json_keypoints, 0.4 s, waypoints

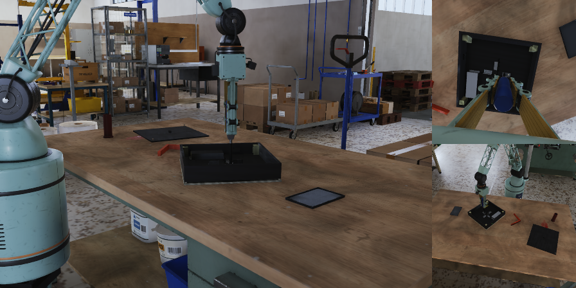R 269 -631 161, 1 -1 -100, -96 -28 -1, 31. Base. Camera -1141 -808 419, 96 15 -22, 16 -99 0
{"arm": {"points": [268.4, -629.9, 281.2, 293.8, -624.0, 161.4, 245.1, -638.4, 161.1]}, "base": [0.0, 0.0, 0.000]}

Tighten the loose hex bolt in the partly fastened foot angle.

{"arm": {"points": [260.5, -634.3, 290.7, 280.4, -629.4, 170.8, 241.1, -640.9, 170.7]}, "base": [0.3, 0.4, 0.000]}
